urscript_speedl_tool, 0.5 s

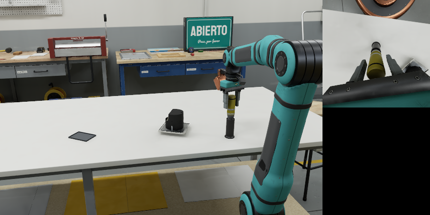R 322 441 1348, 0 100 1, -87 1 -49, 56. Camera 607, -1 32 95, 100 2 0

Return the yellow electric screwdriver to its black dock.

speedl(in_tool([-0.002, -0.005, -0.096, 0.00, 0.00, 0.00]), a=5)
rq_move(124)
